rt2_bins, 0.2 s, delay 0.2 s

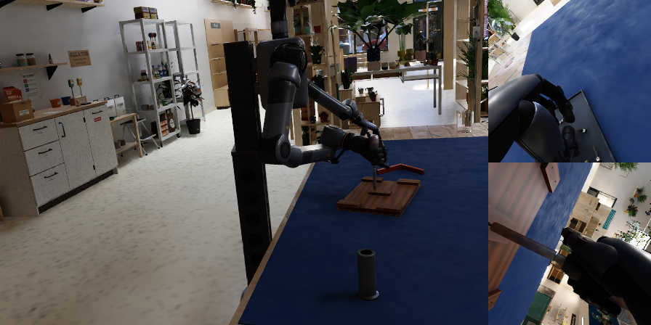R 359 -209 143, 28 -91 -31, 95 31 -3, 0, tips 66 96 78, 24 35 81, 6 30 71, -12 27 65. L 463 526 30, 0 0 -100, -100 -1 0, 0, tips 17 -37 108, 25 -56 109, 6 -44 75, -13 -41 67. Base. Camera 38 -1691 576, -10 96 -25, 99 7 -11

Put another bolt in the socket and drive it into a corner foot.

0 128 128 128 128 128 128 255 128 128 128 128 128 128 128 128 128 128 128 128 128 128 126 128 128 128 255 128 128 128 128 128 128 128 128 128 128 128 128 128 128 128
